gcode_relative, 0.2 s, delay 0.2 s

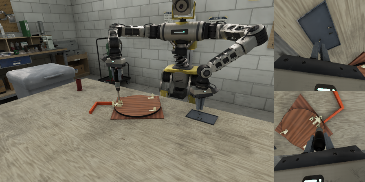R 509 -259 188, 0 0 -100, 0 -100 0, 31. L 408 221 43, 0 -1 -100, 65 -76 1, 9. Base. Camera 1280 328 481, -80 -47 -37, -49 87 -4

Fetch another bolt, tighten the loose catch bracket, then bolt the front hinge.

T1 G91 G1 X-0.5 Y0.4 Z-2.1 A0.0 B0.0 C0.0 S20.7
T2 G91 G1 X0.5 Y-0.5 Z-8.3 A0.0 B0.0 C0.0 S9.3
